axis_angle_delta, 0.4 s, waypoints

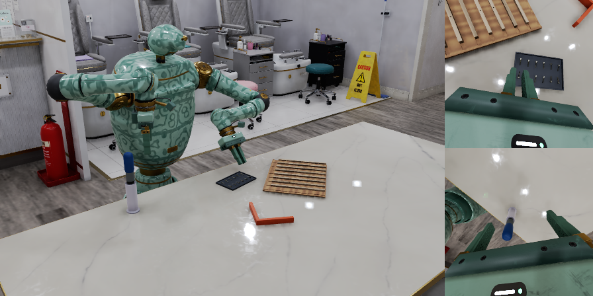R 465 -361 281, 0 0 -100, 76 -65 0, 110. L 464 120 62, 65 -6 -76, -9 -100 0, 13. Base. Camera 1573 -1184 816, -63 68 -38, 73 68 0

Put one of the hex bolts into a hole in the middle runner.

right position: 0.0 0.0 0.0; rotation: -0.81 -0.49 0.31 0.2
left position: -0.1 -0.7 -2.5; rotation: 0.02 0.08 -1.00 1.0
